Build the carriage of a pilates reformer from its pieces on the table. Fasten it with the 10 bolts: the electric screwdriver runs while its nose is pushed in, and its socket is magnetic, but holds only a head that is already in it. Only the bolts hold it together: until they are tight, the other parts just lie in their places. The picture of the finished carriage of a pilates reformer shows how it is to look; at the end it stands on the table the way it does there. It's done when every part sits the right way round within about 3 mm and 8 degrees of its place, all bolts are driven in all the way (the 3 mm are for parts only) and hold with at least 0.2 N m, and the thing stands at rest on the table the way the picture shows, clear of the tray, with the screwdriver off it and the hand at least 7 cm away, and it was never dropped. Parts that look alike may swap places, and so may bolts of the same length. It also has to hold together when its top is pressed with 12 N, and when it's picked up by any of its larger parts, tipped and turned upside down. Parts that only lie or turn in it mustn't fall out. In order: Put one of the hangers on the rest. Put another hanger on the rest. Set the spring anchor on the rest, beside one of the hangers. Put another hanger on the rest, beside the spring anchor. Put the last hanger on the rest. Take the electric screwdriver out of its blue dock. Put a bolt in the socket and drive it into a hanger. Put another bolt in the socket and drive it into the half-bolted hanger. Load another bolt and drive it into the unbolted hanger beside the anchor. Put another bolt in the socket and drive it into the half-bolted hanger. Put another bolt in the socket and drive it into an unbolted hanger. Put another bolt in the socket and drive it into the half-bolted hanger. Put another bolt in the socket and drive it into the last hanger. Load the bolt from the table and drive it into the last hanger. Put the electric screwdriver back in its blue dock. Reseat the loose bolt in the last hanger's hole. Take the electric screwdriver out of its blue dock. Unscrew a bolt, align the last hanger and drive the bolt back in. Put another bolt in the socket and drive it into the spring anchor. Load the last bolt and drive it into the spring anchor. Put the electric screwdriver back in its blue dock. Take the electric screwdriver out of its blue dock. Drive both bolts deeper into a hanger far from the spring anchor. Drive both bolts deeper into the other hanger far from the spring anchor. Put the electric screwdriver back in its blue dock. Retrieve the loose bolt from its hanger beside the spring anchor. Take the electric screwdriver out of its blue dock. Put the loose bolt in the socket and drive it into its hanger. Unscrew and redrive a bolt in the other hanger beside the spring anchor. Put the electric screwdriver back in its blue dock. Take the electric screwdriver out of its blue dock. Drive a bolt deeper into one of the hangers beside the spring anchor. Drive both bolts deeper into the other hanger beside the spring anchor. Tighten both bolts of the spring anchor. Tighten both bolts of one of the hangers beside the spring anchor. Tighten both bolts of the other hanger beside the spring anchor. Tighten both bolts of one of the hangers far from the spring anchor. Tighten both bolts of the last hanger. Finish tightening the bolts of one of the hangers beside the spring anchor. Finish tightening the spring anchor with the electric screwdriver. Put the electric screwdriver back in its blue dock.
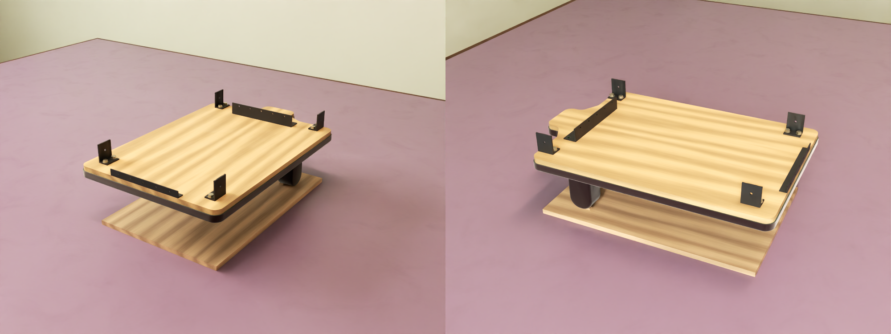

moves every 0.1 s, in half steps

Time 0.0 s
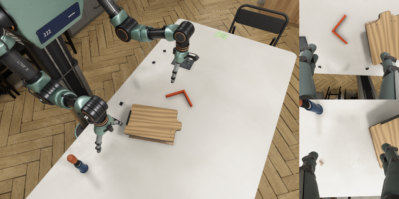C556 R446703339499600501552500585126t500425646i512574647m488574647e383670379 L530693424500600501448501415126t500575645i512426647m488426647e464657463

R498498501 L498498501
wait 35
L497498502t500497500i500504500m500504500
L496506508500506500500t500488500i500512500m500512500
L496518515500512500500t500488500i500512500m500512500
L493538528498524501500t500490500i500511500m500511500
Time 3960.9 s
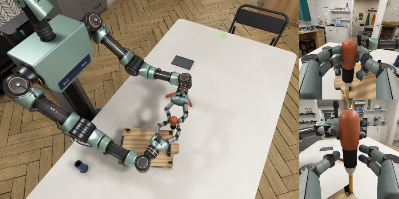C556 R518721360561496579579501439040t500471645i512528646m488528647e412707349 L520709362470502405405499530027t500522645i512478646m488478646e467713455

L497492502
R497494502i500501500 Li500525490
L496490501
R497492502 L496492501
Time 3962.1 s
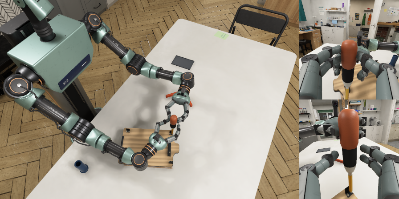C556 R518718360566497575575501434043t500470645i512530646m488530647e409712352 L520706362465502406406499535027t500522645i512478646m488478646e470710454

hold
hold
hold
hold
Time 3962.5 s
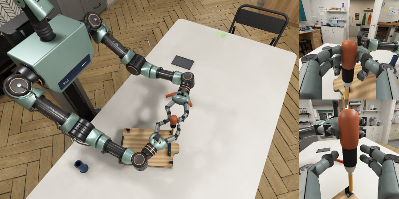C556 R518718360566497575575501434043t500470645i512530646m488530647e409712352 L520706362465502406406499535027t500522645i512478646m488478646e470710454

hold
hold
hold
hold
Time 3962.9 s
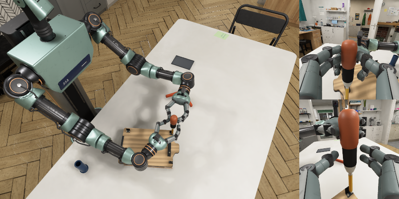C556 R518718360566497575575501434043t500470645i512530646m488530647e409712352 L520706362465502406406499535027t500522645i512478646m488478646e470710454

hold
hold
hold
hold
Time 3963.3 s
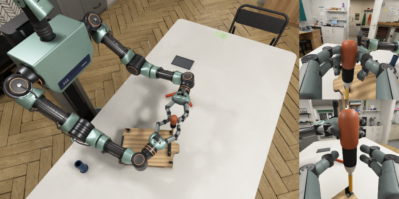C556 R518718360566497575575501434043t500470645i512530646m488530647e409712352 L520706362465502406406499535027t500522645i512478646m488478646e470710454

hold
hold
hold
hold
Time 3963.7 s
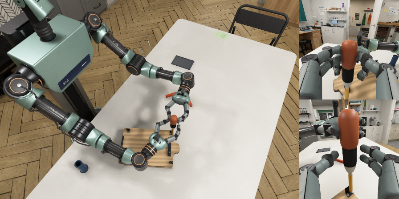C556 R518718360566497575575501434043t500470645i512530646m488530647e409712352 L520706362465502406406499535027t500522645i512478646m488478646e470710454

hold
hold
hold
hold
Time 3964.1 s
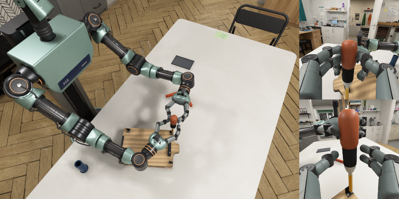C556 R518718360566497575575501434043t500470645i512530646m488530647e409712352 L520706362465502406406499535027t500522645i512478646m488478646e470710454

hold
hold
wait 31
R496498501503500500500
hold
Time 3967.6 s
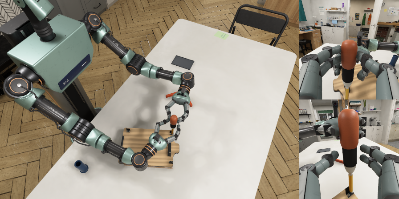C556 R518719359566496575575502434043t500470645i512530646m488530647e409712352 L520706362465502406406499535027t500522645i512478646m488478646e470710454

R497498500501500502500t500504500i500496500m500496500
R499498498501500502500t500505500m500495500 L500498500
R500500497t500505500i500496500m500495500 L502498499
Rt500505500i500496500m500495500 L502498499
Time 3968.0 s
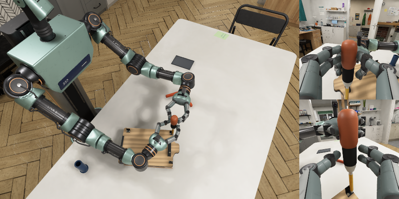C556 R518719359566496575575503434034t500474645i512526646m488525647e409711351 L521706362465502406406499535027t500522645i512478646m488478646e471709453

Rt500505500i500496500m500495500
R497496502t500505500i500496500m500495500
R497496502t500505500i500496500m500495500
Rt500501500i500496500m500500499
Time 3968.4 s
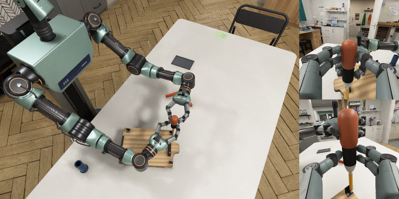C556 R519719359566496575575503434027t500479646i512523646m488522647e409711351 L521706362465502406406499535027t500522645i512478646m488478646e471709453

Rt500506498i500496499m500494498
Rt500519492i500487496m500484495
Rt500530484i500477491m500475490
Rt500533482i500475490m500473489
Ri500475489m500473488
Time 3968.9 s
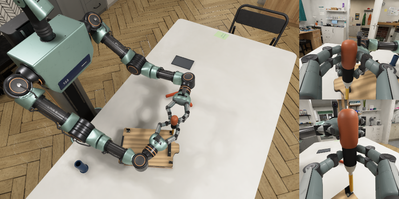C556 R519719359566496575575503434023t500481644i512521646m488521646e409711351 L521706361465502406406499535027t500522645i512478646m488478646e471709453

hold
hold
hold
hold
hold
hold
hold
hold
hold
hold
hold
hold
hold
hold
Rm500473489
hold
hold
hold
Ri500475489
hold
hold
hold
hold
hold
hold
Rt500531483 Lt500467483
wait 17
Ri500474489
hold
hold
hold
R497498502 L498498501
R500500503 L500500503
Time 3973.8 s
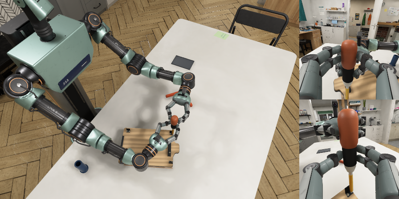C556 R519719359566496575575503434023t500481644i512521646m488521646e409711351 L521706361465502407406499535027t500522645i512478646m488478646e471709453

R500500503 L500500503
R497500502 L498500501
R496502501t500531484 L496502501
R496502501 L496502501
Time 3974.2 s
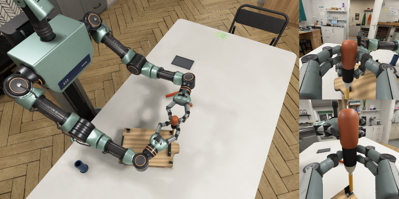C556 R519720359566496575575503434023t500481644i512521646m488521646e410711351 L521707362465502407406499535027t500522645i512478646m488478646e471709453

R496502501 L497502502
L498500501
R497500502 L498500501
R497500502 L496500501m500525490
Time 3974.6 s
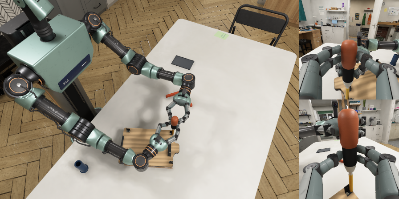C556 R519721359566496575575503434023t500481645i512521646m488521646e410710351 L521708362465502407407499535027t500522645i512478646m488478646e471709453

R497504502 L496504501
R497506502 L497508502
R497510502 L498510501
R498512504 L498510501
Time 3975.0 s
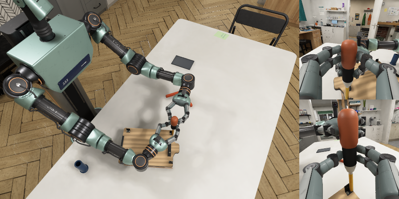C556 R519722359566496575575503434023t500481645i512521646m488521646e410710351 L521709362465501407406499535027t500522645i512478646m488478646e471709453

L498508501
R498504501i500474488
R500498500 L500496500500502500500t500467482i500525491
R500494500 L500492500
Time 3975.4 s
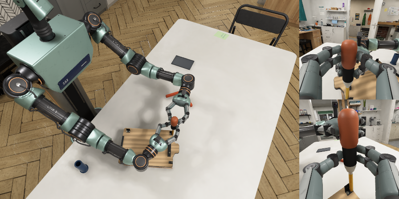C556 R519722359566496575575503434023t500481644i512521646m488521646e410710351 L521710362464501407407499536027t500521645i512478646m488478646e471709453

R498492501 L498492501
R497494502 Lt500468483i500526490
hold
R497494502
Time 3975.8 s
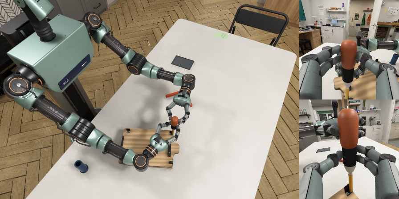C556 R519722359566496575575503434023t500481645i512520646m488520646e410710351 L521709362464501407407499536027t500521645i512477646m488478646e471709453

L497496500
hold
hold
hold
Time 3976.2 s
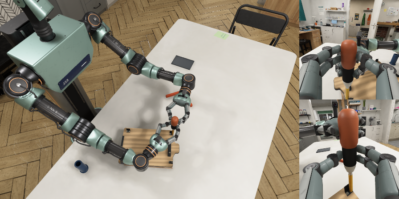C556 R519722359566496575575503434023t500481645i512520646m488520646e410710351 L521709362464501407407499536027t500521645i512477646m488478646e471708453

hold
hold
R498498501500498500500t500518493i500485495m500485495 L497498502500496500500
R498498501500490500500t500502500i500498500m500498500 L497496502500490500500
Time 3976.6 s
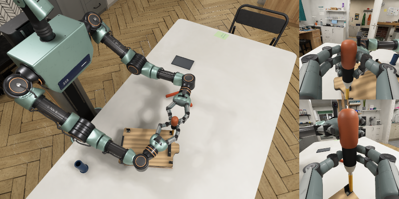C556 R519722359566496575575503434023t500480645i512521646m488520646e410710351 L521709362465501406406499535027t500521645i512477646m488478646e471709453

R498496501499488498500t500499500i500501500m500501500 L494496502499488498500m500526489
R497494502t500498500i500503500m500503500 L496494501t500469484i500527489
Rt500497499i500504500m500504500
R497494502t500493500i500507500m500507500
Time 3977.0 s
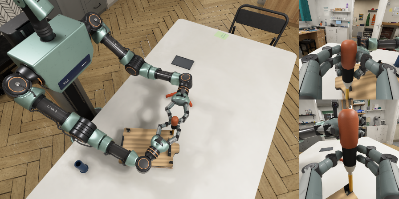C556 R519721359562496579579503438029t500477645i512524646m488523647e414704348 L521709362470501405405499530027t500521644i512477646m488477646e468713455

Rt500492500i500507500m500507500 L496494501
R496494501i500504500m500505500 L496492501
R494494502
R494492502 L498490501
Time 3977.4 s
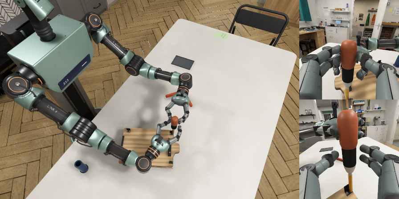C556 R519721359562496579579502438043t500470645i512529646m488530647e414705348 L521709362470501405405499530027t500521644i512477646m488477646e468713455

hold
R494494502 L498488501
R497492502i500501500 L496490501500502500500
R497490502500504500500 L496492501502504499500
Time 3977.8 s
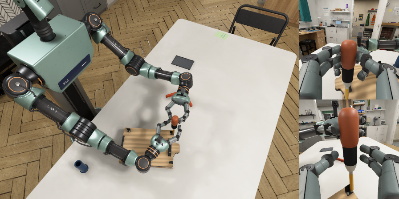C556 R519720359562496579579502438043t500469645i512529646m488530647e413705348 L521707362469501405405500531027t500521644i512477646m488477646e468712455

R497490502500508500500 L497492500500508500500
R492492503500510500500 L497490500500508500500
R494490502 L496490501500506500500
R494494502500504500500 L497494502500504500500
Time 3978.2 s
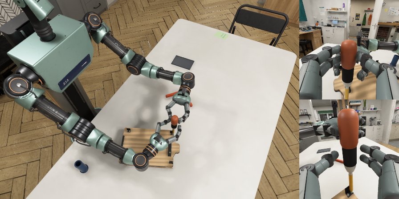C556 R519719359566496575575503434044t500469645i512530646m488530647e410711351 L521706362465502406406499535027t500521644i512477646m488477646e471709453

hold
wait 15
Lt500469485
hold
Lm500527489
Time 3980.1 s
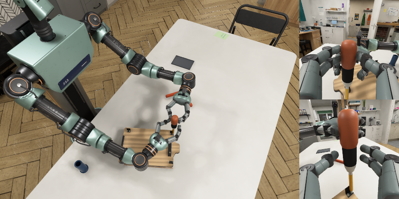C556 R519719359566496575575503434044t500469645i512530646m488530647e409711351 L521706362464501407407499536027t500521645i512477646m488477646e471709453

hold
hold
hold
hold
hold
hold
hold
hold
hold
Li500527488
hold
hold
hold
Li500527489
hold
hold
hold
hold
hold
hold
hold
hold
hold
Lt500469485
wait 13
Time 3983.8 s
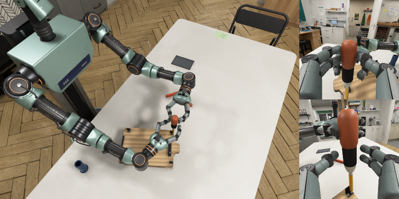C556 R519719359566496575575503434044t500469645i512530646m488530647e409711351 L521706362464501407407499536027t500521645i512478646m488478646e471709453

R493500500502500499500 L491498502
R486500501t500503500i500497500m500497500 L486498501
R481500501t500504500i500496500m500495500 L480498500
R483496500t500504500m500495500 L480496500
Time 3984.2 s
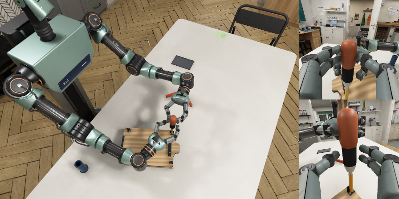C556 R517719359566496575575503434038t500472645i512527646m488527647e408713352 L519706362464501407407499536027t500521645i512478646m488478646e470711454

R487498500t500504500i500496500m500495500 L486496501
R493496500t500504500i500496500m500495500 L493496500
Rt500504500m500495500
Rt500504500i500496500m500495500
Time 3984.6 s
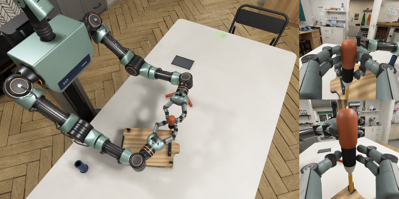C556 R516719359566496575575503434029t500477645i512523646m488521647e407714352 L518706362464501407407499536027t500521645i512478646m488478646e468712454

Rt500504500i500496500m500495500
Rt500499500m500499500 Li500527488
Ri500496501
Rt500506498i500498499m500495498
Rt500520493i500488496m500485495
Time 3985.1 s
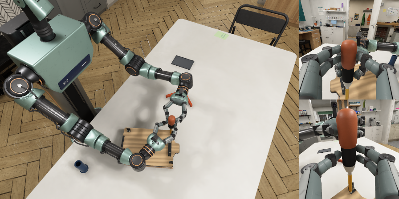C556 R516719359566496575575503434027t500476645i512520647m488520647e407714352 L518706362464501407407499536027t500521645i512478646m488478646e468712454

Rt500531486i500479491m500476490
Rt500533483i500475489m500472488
Ri500475489
hold
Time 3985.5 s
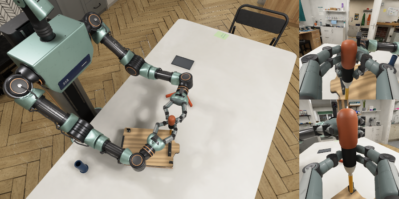C556 R516719359566496575575503434023t500480645i512520646m488519646e407714352 L518706362464501407407499536027t500521645i512478646m488478646e468712454

hold
Ri500475489 Lt500469485
hold
hold
hold
hold
hold
hold
hold
hold
hold
hold
hold
hold
hold
Rm500472487
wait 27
R497498502
R498498504 L498498507m500527488
R499498508 L497498510
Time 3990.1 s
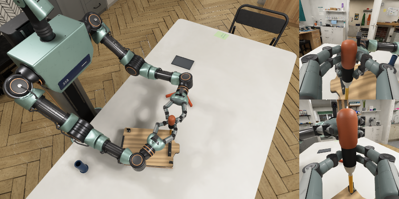C556 R516719359566496575575503434023t500480645i512519646m488519646e407714352 L518707362464501407407499536027t500521645i512478646m488478646e468712454

L496498508
R498498504
R496500501 L496500501
R497502500
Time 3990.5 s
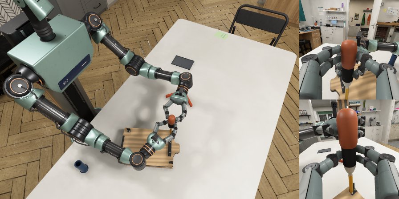C556 R516720360566496575575503434022t500480645i512519646m488519646e407715353 L518707363464501407407499536027t500521645i512478646m488478646e468712454

R497502500 L497500500
R498502501 L497500502
L497502502
R497502502 L497502502
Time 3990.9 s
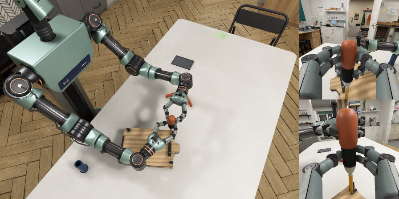C556 R516721360566496575575503434022t500480645i512519646m488519646e407714353 L518708363464501407407500536027t500521645i512478646m488478646e468712454

R496502501 L497502502
R496502501 L497502502
R496504501 L498504501
R496508501 L498508501
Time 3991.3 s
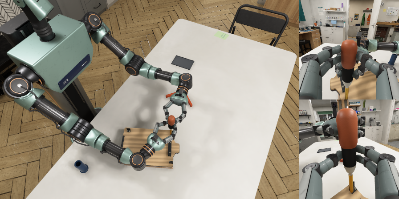C556 R516721360566495575575502434022t500480645i512519646m488519646e407714353 L518709363464501407407500536027t500522645i512478646m488478646e468712454

R497510500 L498510501i500526489
R497512500 L498510501m500526489
R497508500
R497502500m500471487 L498502501i500525490
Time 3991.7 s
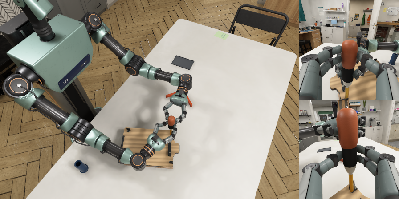C556 R516722360566495575575502434022t500481644i512520646m488520646e407714352 L518710363464501407407500536027t500522645i512479645m488479645e468712454

R497496500 L498496501m500525490
R499494498 L498494501
R497494500 L498494501
R497494500 L497494502t500468484
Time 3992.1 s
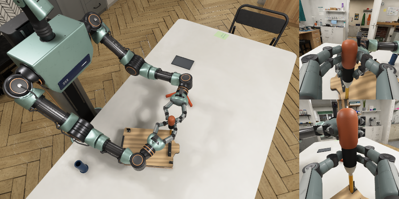C556 R516722360566495575575503434022t500481644i512520646m488520647e407714353 L518709363464501407407500536026t500522645i512479645m488479645e468712454

hold
hold
hold
hold
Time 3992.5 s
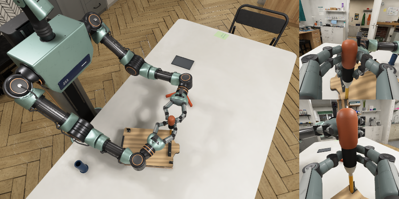C556 R516721360566496575575503434022t500481644i512520646m488520646e407714353 L518709363464501407407500536026t500522645i512479645m488479645e468712454

hold
hold
hold
hold
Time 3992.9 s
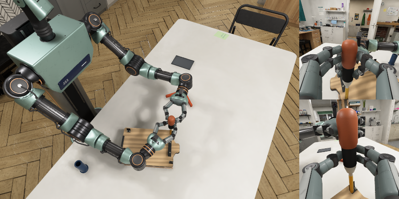C556 R516721360566495575575503434022t500481644i512520646m488520646e407714353 L518709363464501407407500536026t500522645i512479645m488479645e468712454

hold
hold
R497502500 L498500501
R497504500 L498502501
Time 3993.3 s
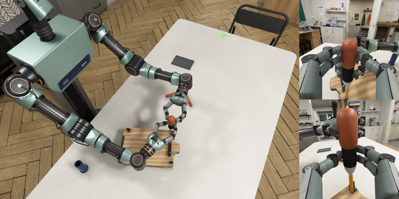C556 R516722360566495575575503434022t500481644i512520646m488520646e407714353 L518709363464501407407499536026t500522645i512479645m488479645e468712454

R497506500 L497506502i500524491
R497508500 L497508502
Rt500530485
R497502500m500471486 L498500501t500467483
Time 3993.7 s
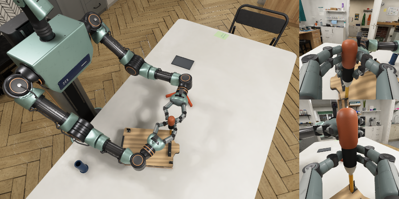C556 R516722360566495575575502434022t500481644i512520646m488520647e407714352 L518710363465501407406500535026t500522645i512479645m488479645e468712454

R496498498 L497496500
R496494498 L497494500
L497494500
R497496500
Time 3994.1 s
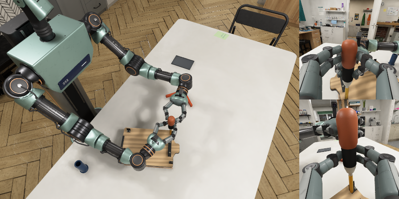C556 R516722360566495575575503434022t500480644i512519646m488519646e407714353 L518709362464501407407500536026t500522645i512479645m488479645e468712454

hold
hold
Ri500476490 L498498501
Rm500472487
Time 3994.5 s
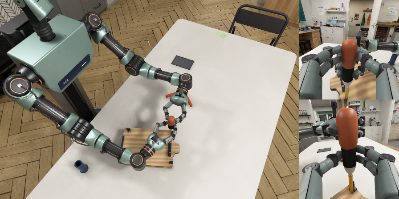C556 R516722360567495575575503434022t500480644i512519645m488519646e407714353 L518709363464501407407499536026t500522645i512479646m488478645e468712454

hold
R496498501
hold
hold
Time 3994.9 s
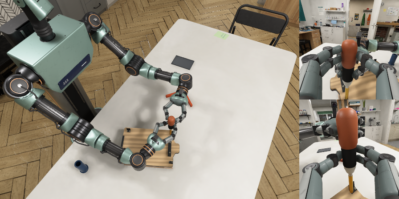C556 R516722360567495574575503433022t500480644i512519645m488519646e407714353 L518709363464501407407499536026t500522645i512479645m488479645e468712454

L498500501
R496502501 L498502501
R496506501 L498506501
R496508501 L498508501
